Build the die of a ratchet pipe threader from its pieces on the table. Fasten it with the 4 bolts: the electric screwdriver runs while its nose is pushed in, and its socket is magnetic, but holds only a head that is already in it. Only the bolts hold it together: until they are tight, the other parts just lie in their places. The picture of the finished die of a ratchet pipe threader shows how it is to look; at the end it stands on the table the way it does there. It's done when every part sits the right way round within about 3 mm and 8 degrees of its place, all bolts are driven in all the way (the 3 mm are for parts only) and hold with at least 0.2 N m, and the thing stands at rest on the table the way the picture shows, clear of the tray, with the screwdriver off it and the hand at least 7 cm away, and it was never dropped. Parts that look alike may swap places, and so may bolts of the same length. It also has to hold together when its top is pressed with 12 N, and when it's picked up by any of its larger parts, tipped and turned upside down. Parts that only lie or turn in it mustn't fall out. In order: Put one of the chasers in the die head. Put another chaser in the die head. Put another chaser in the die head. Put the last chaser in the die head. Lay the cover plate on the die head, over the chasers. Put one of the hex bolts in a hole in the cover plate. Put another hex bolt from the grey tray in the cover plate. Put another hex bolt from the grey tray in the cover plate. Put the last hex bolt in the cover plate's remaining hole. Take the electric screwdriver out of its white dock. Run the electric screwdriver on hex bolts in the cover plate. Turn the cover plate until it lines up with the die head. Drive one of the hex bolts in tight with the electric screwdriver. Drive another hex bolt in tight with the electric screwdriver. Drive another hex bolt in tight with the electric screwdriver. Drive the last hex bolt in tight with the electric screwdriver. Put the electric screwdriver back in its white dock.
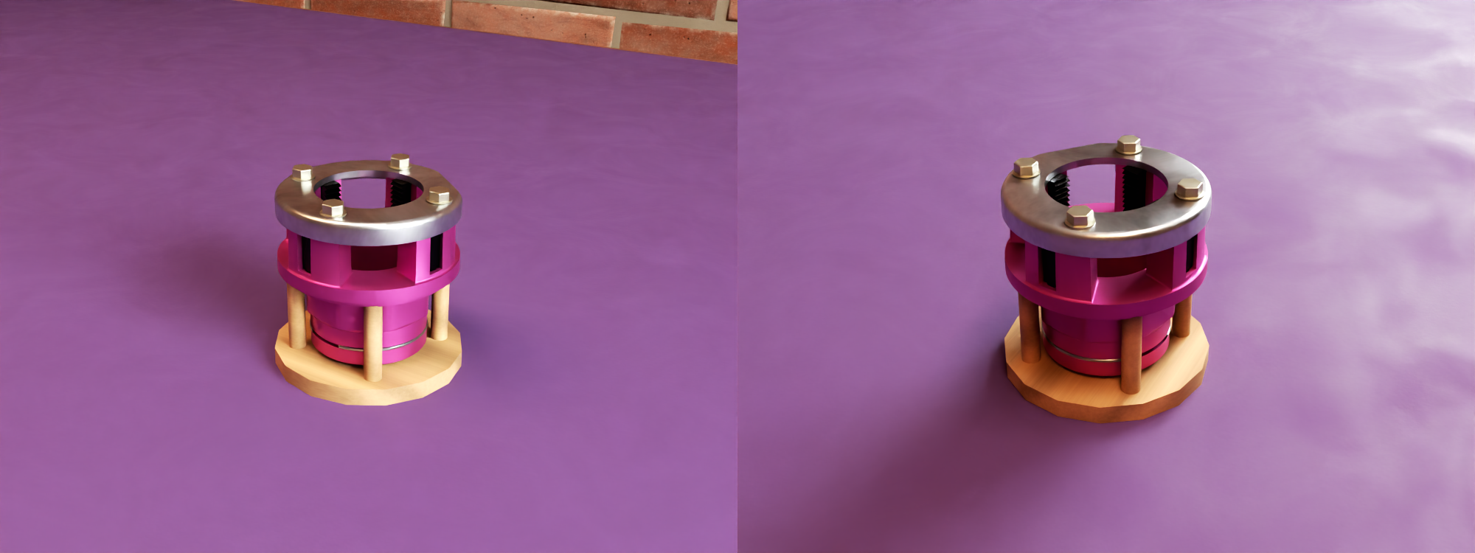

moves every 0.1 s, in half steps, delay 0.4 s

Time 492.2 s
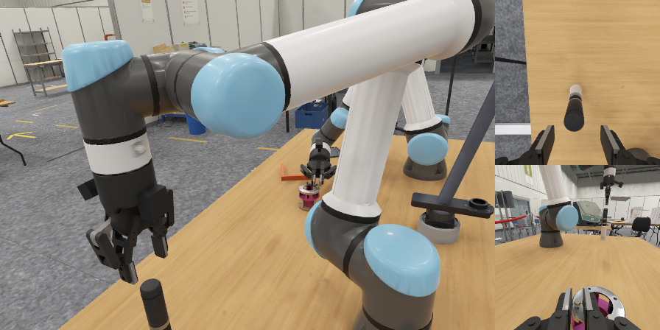C523 R550628503476518405403499525015 L457582352500600501549500587056

R507480524
R512480542501500499500
R518482562506500497500
R525482583514498494500
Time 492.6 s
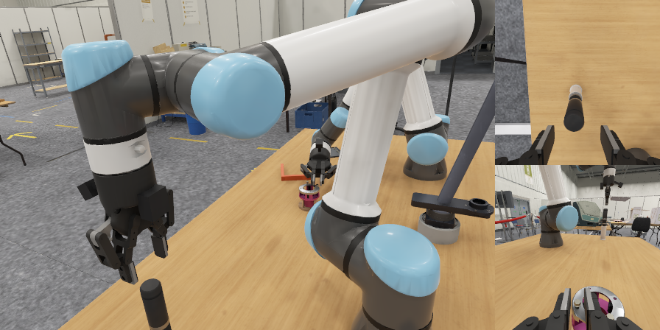C523 R550627504475518405403499525016 L457582352500600501549500587056

R529484593520498491500
R533488597528500488500
R536494600534500486500
R535500602538500484500
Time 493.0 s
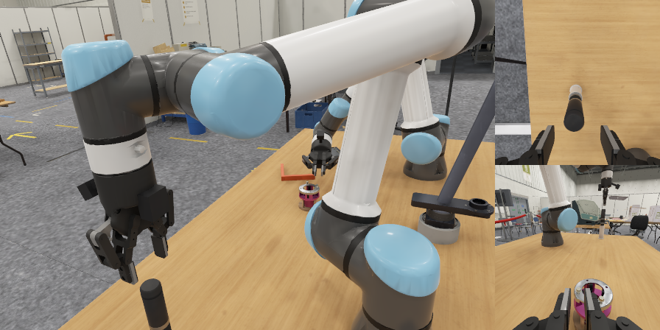C523 R554623517475524406403500525016 L457582352500600501549500587056

R533504600539500485500
R535504599541502484500
R538502599539502483500
R539502600539502485500
